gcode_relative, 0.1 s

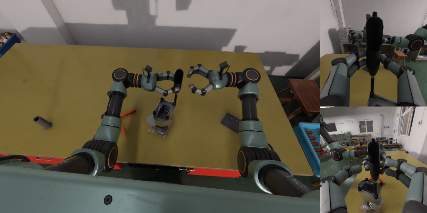R 530 -69 375, -10 99 0, 99 10 0, 47, tips 0 -33 130, 12 31 131, -12 32 131. L 527 -24 344, -4 -100 -1, -100 4 -2, 26, tips 0 21 145, 12 -22 146, -12 -22 146. Base. Camera 124 6 799, 54 5 -84, 10 -100 0

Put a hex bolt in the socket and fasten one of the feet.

T1 G91 G1 X0.0 Y0.0 Z0.0 A0.0 B0.0 C0.0 S47.1
T2 G91 G1 X0.1 Y0.7 Z-1.8 A0.0 B0.0 C0.0 S11.3
